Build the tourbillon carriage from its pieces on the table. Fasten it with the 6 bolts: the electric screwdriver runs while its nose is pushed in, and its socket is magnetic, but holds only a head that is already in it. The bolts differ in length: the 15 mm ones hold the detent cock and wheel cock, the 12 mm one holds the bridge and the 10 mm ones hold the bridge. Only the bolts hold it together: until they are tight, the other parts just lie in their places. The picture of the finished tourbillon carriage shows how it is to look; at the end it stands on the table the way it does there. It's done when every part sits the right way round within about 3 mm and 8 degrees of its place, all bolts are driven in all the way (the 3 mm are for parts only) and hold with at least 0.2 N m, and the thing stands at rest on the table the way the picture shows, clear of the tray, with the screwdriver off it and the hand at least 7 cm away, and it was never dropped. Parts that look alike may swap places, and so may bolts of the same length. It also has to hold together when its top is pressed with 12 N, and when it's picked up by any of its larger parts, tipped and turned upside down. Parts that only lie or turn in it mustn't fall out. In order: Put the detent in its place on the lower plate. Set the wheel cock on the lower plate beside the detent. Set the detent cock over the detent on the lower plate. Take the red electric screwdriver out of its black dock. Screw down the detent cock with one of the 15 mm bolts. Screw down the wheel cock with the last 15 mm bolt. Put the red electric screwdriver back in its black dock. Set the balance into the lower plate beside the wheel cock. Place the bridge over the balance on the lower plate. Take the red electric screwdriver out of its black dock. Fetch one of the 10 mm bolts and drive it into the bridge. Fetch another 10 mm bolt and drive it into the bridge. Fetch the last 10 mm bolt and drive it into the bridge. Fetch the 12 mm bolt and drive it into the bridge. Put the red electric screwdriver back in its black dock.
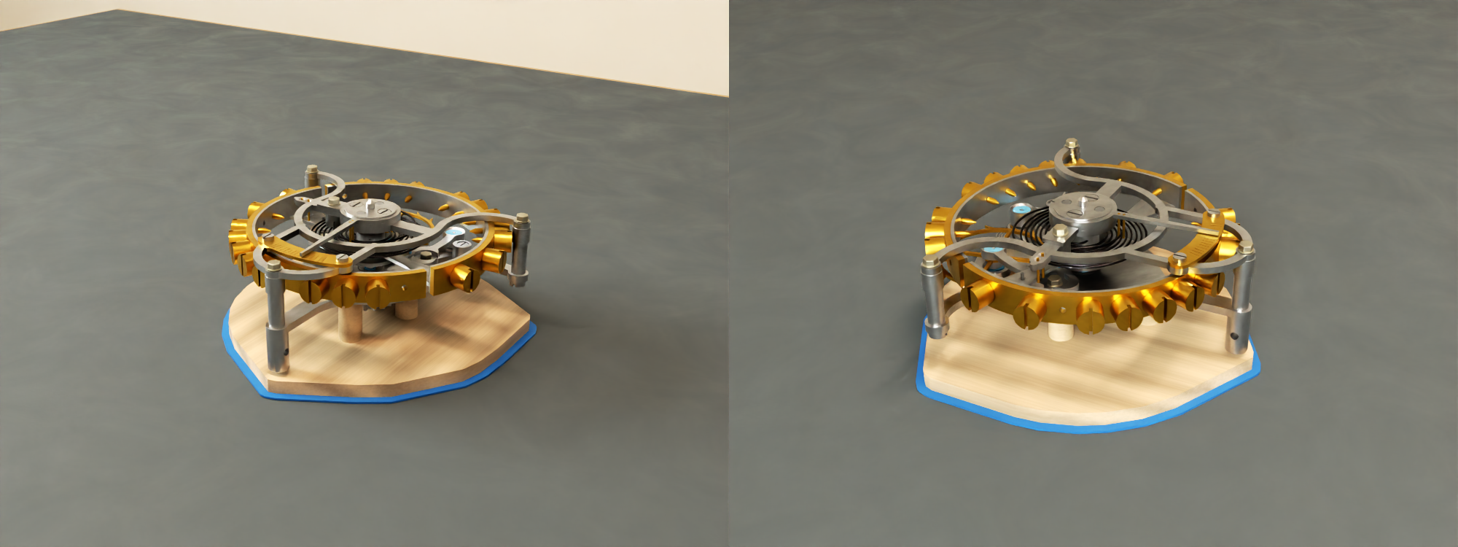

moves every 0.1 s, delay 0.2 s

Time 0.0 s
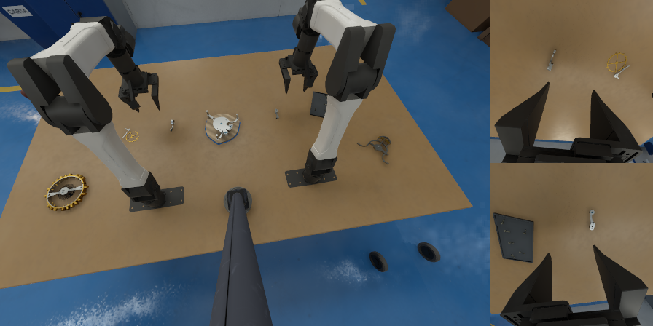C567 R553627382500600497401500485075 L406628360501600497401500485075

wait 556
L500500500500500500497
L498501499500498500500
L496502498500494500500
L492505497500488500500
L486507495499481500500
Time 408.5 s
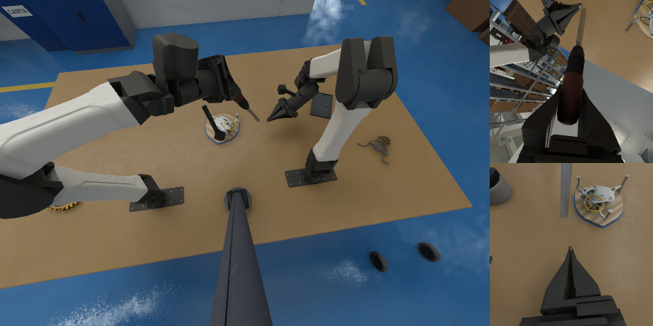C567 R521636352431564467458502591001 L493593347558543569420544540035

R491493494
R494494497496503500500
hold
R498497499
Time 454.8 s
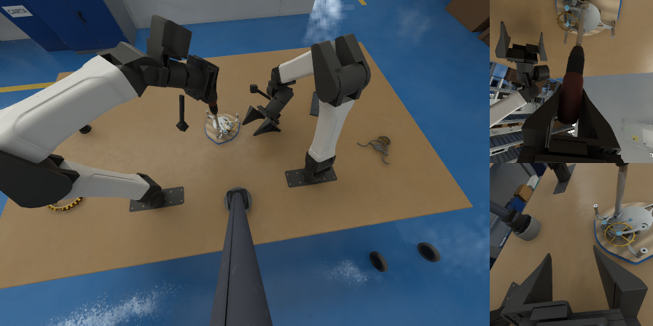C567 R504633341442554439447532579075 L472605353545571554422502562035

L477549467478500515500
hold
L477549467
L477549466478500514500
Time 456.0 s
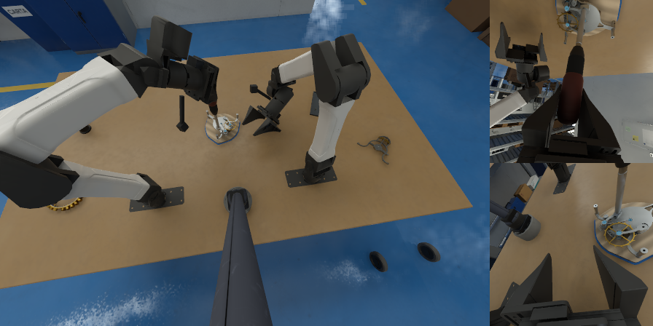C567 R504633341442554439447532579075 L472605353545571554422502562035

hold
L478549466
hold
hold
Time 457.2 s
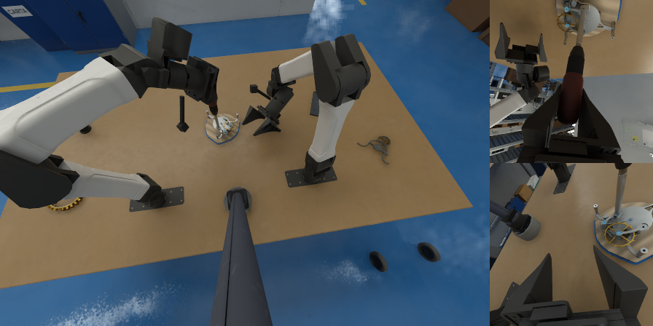C567 R504633341442554439447532579075 L472606353545571554422502562035

hold
L477548466
hold
hold
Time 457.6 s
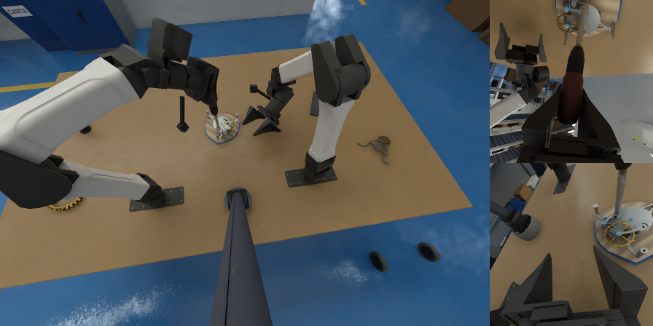C567 R504633341442554439447532579075 L472606353545571554422502562035

L477548466
L477548467
L477548467
hold
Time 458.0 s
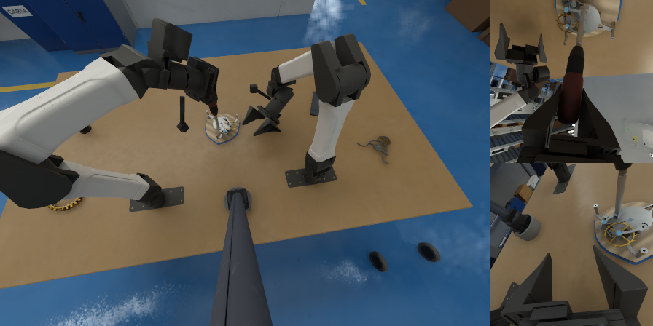C567 R504633341442554439447532579075 L472606353545571554422502562035

hold
L477549467
hold
hold
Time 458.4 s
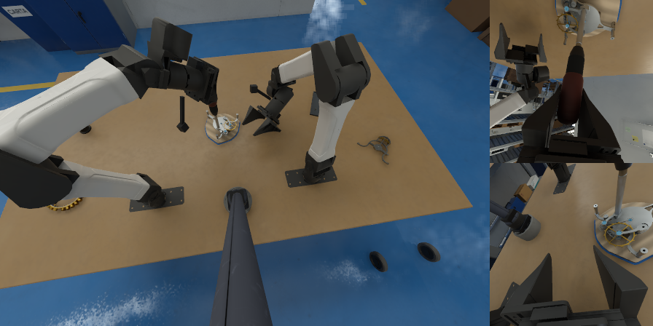C567 R504633341442554439447532579075 L472606353545571554422502562035

hold
hold
hold
hold
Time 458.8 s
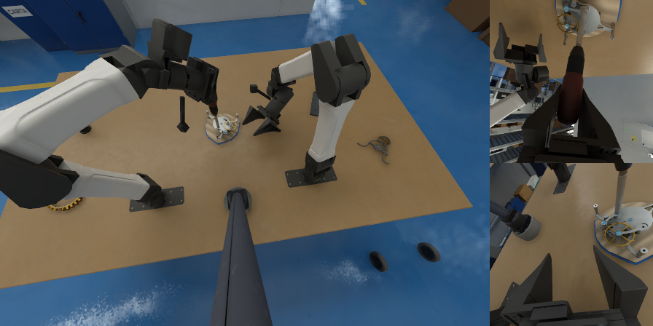C567 R504633341442554439447532579075 L472606353545571554421503562035

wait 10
L479545469480501514500
L484533477485501510500
L489519486491500506500
L496506494496500503500
L501494502501500500500
L504482509506500497500
L506474513509500494500
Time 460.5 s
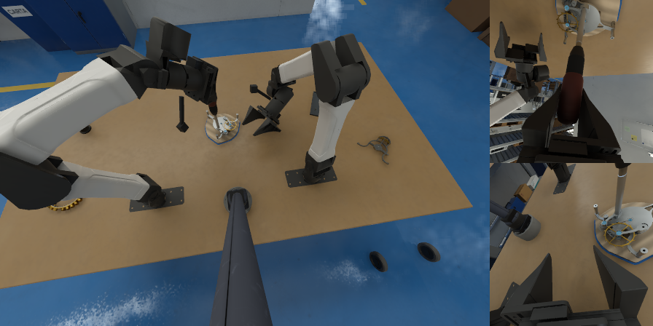C567 R504633341442554439447532579075 L472605353546570555421503562035

L508469514511500494500
L510465515513500493500
L510461518514500492500
L511457519516500491500
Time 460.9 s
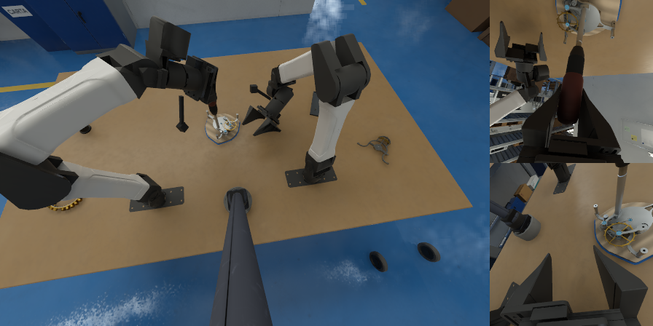C567 R504633341442554439447532579075 L472604353547569555421504562035

L512454520517500490500
L511452521518500489500
L512452521
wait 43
L512452520518500490500
L511454519517500491500
L512453519517500489500
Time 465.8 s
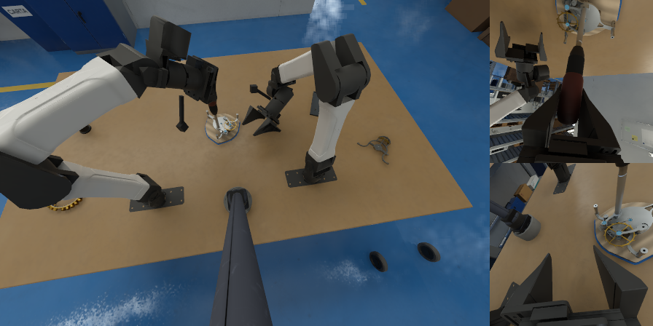C567 R504633341442554439447532579075 L473604353547569555421504562035

L516456516516501487500
L515460515515502489500
L508464519514499492500
L503470516512499495500
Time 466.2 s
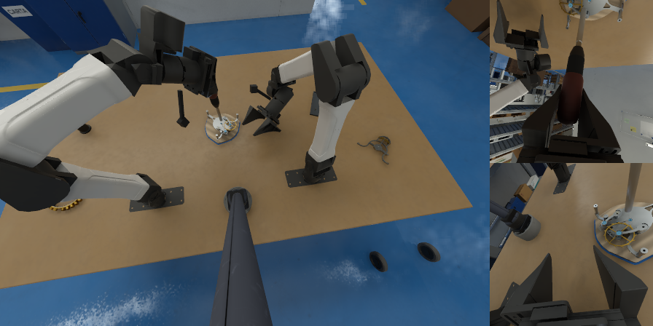C567 R504633341442554439447532579075 L475597356551561560422504562035

L504477509509500496500
L505481506507500496500
L505481506506500495500
hold
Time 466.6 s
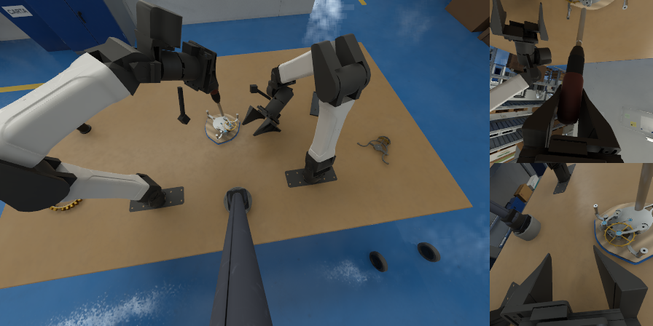C567 R504633341442554439447532579075 L475596357551560562422502562035

hold
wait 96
R501501501500499500460 L506480507
R503503506503499500460 L511479505507498491500
R507505513507497501460 L517478502506495486500
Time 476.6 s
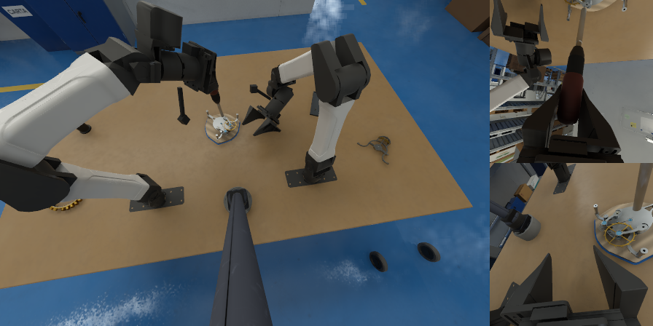C567 R504633341442554439447532579074 L475596357551560562422503562035

R515507526513495501469 L528476496504491479500
R523509537518493501500 L537474490502488473500
R530510546523491501500 L541470487501487468500
R537511551525489501500 L541467486501488467500
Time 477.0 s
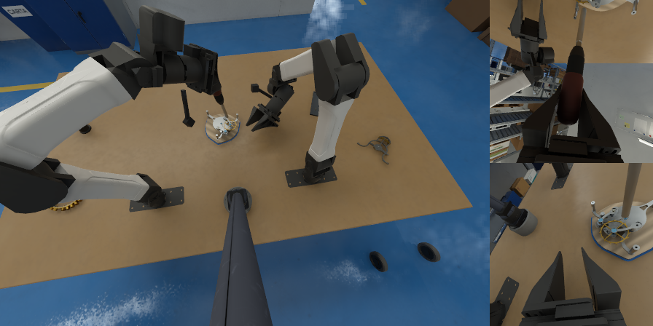C567 R507634347444559443444524579035 L480596354553556564418513556035

R542511552525488499500 L534466489502490470500
R546511550524488498500 L526467493503493476500
R548510545522488496500 L516469499505496483500
R550510543521487495500
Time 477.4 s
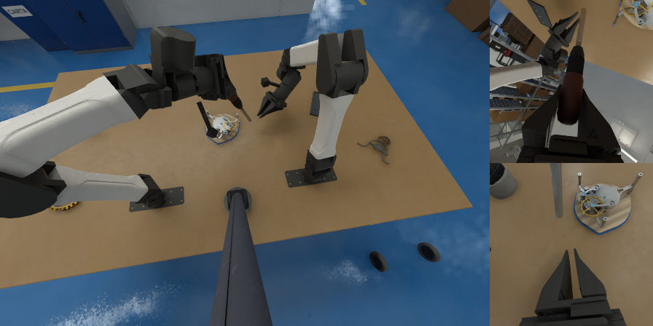C567 R519638364450574456434500575011 L491594348557545568418539542035

R552509540519487494500
R555507537518488493500
R558506534516488492500
R560505532515489491500 L506472505
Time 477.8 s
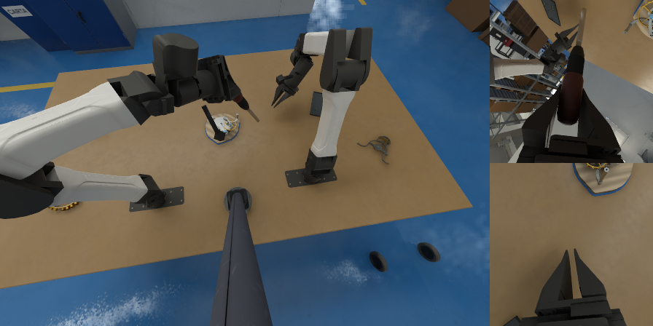C567 R536641379460587470423487563011 L492593347558544569420544540035

R562504529513489490500
R564503527512489490500
R564501524511489489500
R565500522510489489500
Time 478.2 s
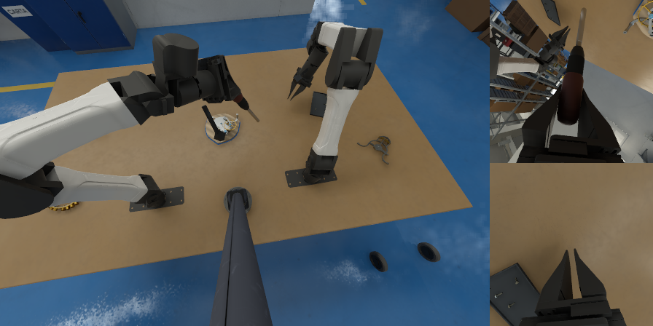C567 R556642390473595482414486550011 L492593347558544569419543540035

R565499518509489488500
R565499516507490488500
R560500512505491488500
R554503510503492490500
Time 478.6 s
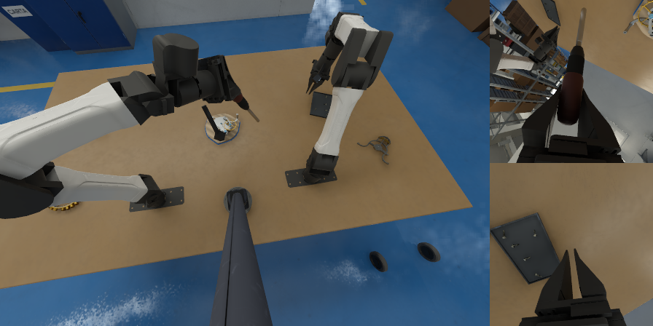C567 R579642397488599491407492537011 L492593347558544569419543540035

R541507505501494492500
R530511503500495495500
R518512500
R509510501499499499500
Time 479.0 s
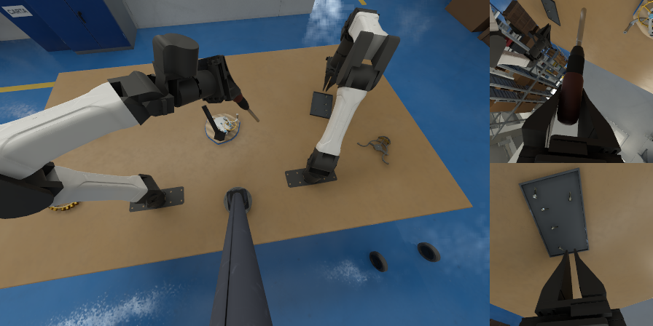C567 R596643400501600494404502528011 L492593347558544569419543540035

R504507501
R503506500
hold
hold
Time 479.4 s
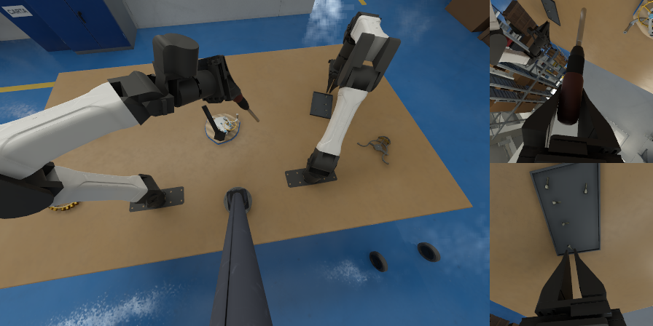C567 R598645400502600493404504527011 L492593347558544569419543540035

hold
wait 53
R501504500499500500489
R502504501
R504505503500500499500
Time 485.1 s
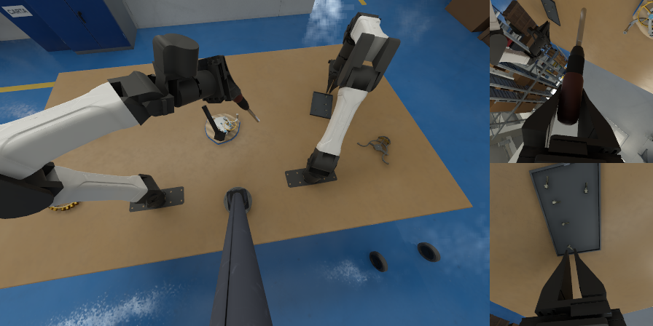C567 R598645400502600493404503527000 L492594347558544569419543540035

R504507505
R505509505
R505511505
R505512503
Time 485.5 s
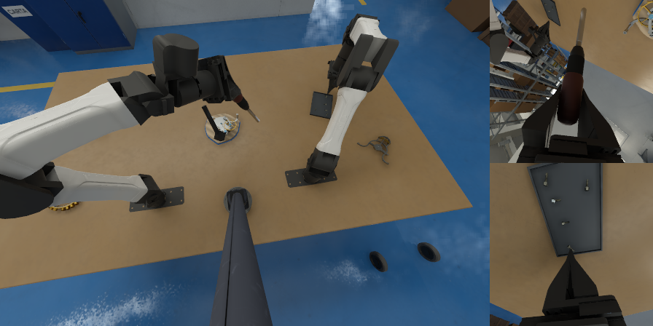C567 R599647401502600493404504527000 L492594347558544569419543540035

R504511501499500500500
R503511500
R502510499
R502508499
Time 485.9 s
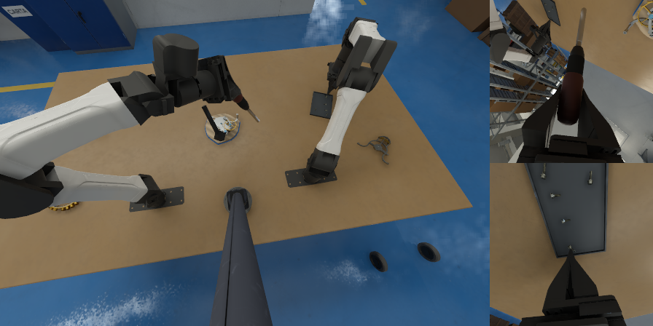C567 R600650402502600493404504527000 L492594347558544569419543540035

R502508499
R502509499
R501509499
R501510499
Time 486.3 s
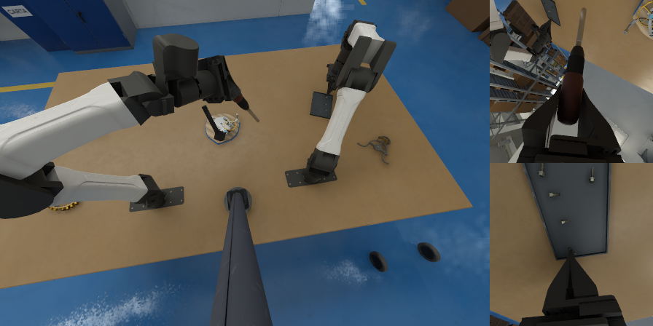C567 R600651402502600493404504527000 L492594347558544569419543540035

R502511498498500500500
R502511496
R502511493
R501511490
R500511490
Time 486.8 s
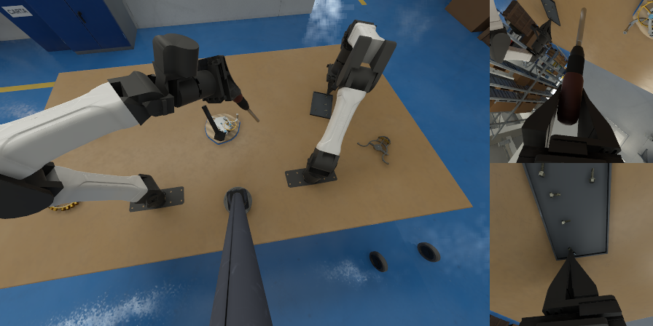C567 R600651402502600493404504527000 L492594347558544569419543540035

R500510490497500501514
R501505490496500501511
R501499491
R500492493
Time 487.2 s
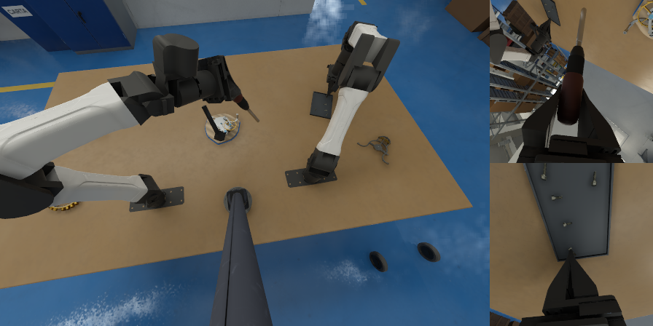C567 R600651401503600495404504527011 L492594347558544569419543540035

R500487496
R502487500
hold
hold
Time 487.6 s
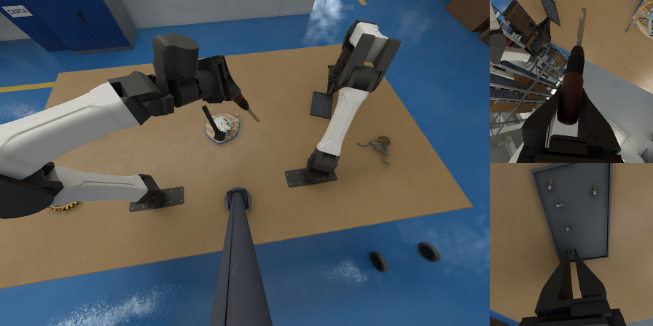C567 R600648399502600491404504527011 L492594347558544569419543540035

hold
hold
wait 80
R501500499500499500503
R501500500500498500500
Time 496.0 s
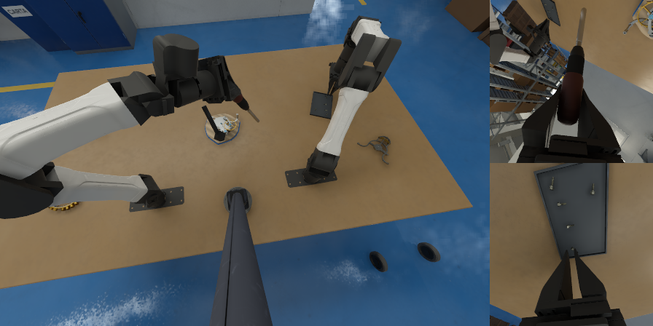C567 R600647399502600492404504527011 L492594347558544569419543540035

R502500500500495500500
R501499501500490501500
R500498503500483501500
R498497505500477501500
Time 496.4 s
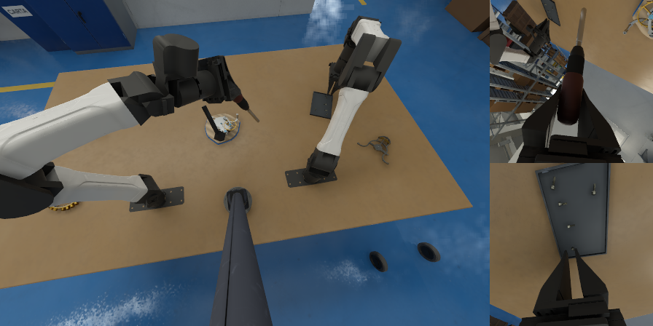C567 R600647399502600492403504523014 L492594347558544569419543540035

R495497508500472502500
R495498508500471502500
R496500507500474502500
R497502505499480502500
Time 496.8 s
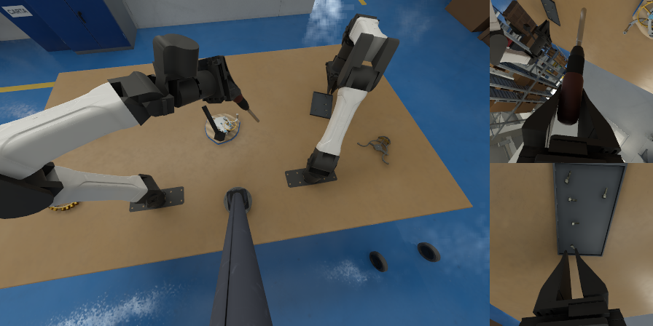C567 R600646401502600493400502496014 L492594347558544569419543540035

R498503503499487501500
R498503502500492500500
hold
hold
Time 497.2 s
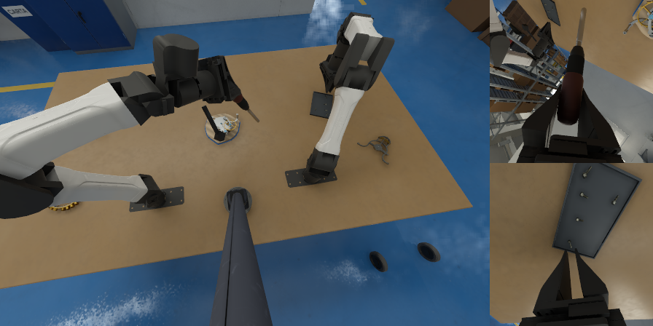C567 R599646402503600493403501474014 L492594347558544569419543540035

hold
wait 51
R501500500500499500486
R503501499501500500500
R503504499
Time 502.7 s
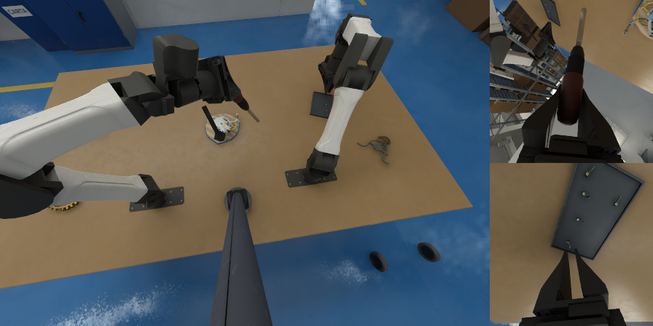C567 R599647402502600493404500472014 L492594347558544569419543540035

R504507497500500500500
R505508498
R504507499
R503505500
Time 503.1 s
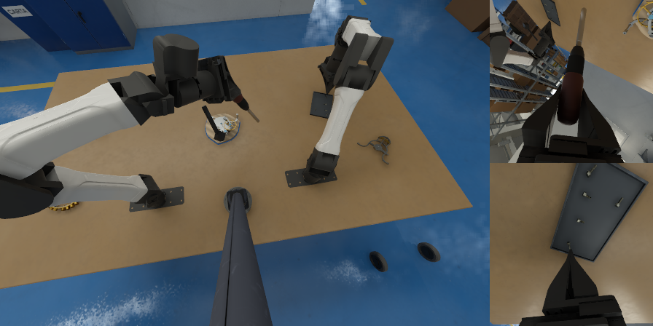C567 R600649402503600493404501472000 L492594347558544569419543540035

R501504500
R500504499500500501500
R500505499
R500506500
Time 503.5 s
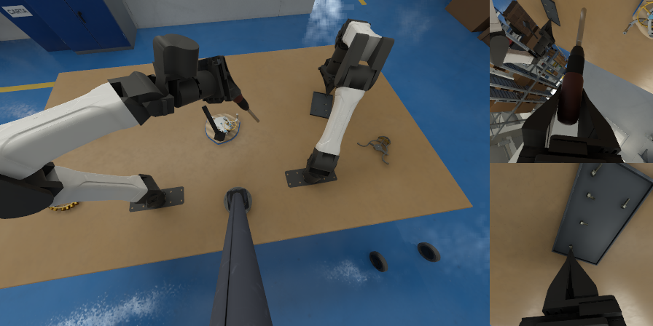C567 R600650402502600493404501473000 L492594347558544569419543540035

R500506501
R500505500500500501500
R502505498
R501505496
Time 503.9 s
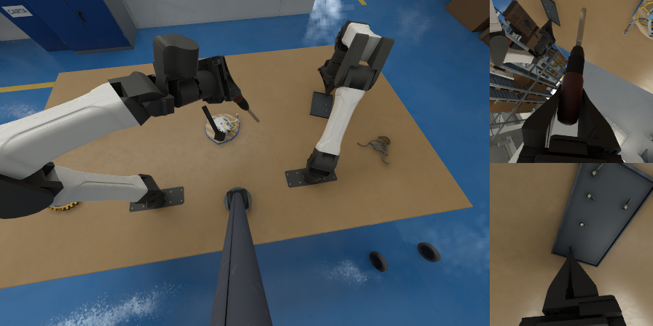C567 R600651402502600493404500473000 L492594347558544569419543540035

R502506493
R502506492
R501506491
R501504492
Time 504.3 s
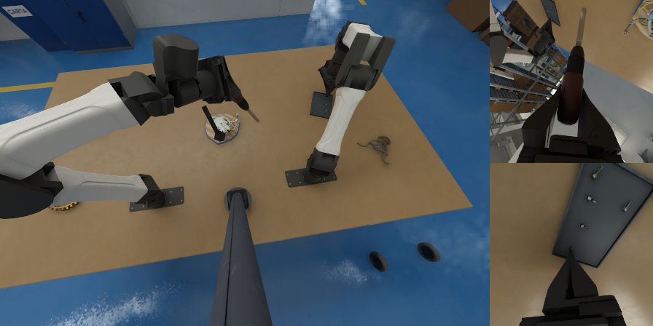C567 R601651401502600494404500473000 L492594347558544569419543540035

R501501494
R500495497498500501514
R498489500498499501511
R499486505
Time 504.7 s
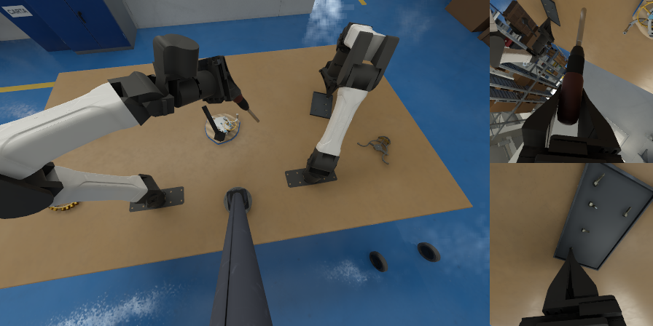C567 R601651399502600494404500473000 L492594347558544569419543540035

R499488507501499500500
R498493506
R497498504500499500500
R498500502
